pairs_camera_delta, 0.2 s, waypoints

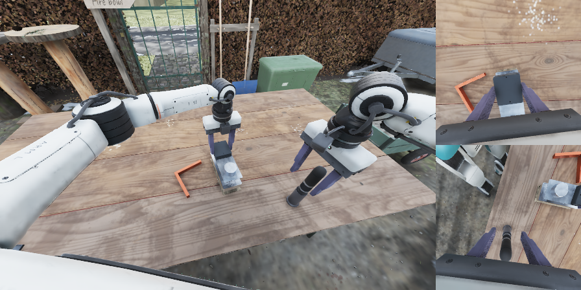R 252 99 427, 0 68 73, -36 -68 64, 70. L 14 16 630, 0 68 73, 96 -21 20, 69. Base. Head 9 47. Camera 587, 0 -68 -73

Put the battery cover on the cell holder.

R: position x=+0 y=+0 z=+0 | L: position x=+0 y=+1 z=+1 grip=+17 | base forward=+0 left=+0 turn_left=+0.0 | head pan=-0.1 tilt=+0.0
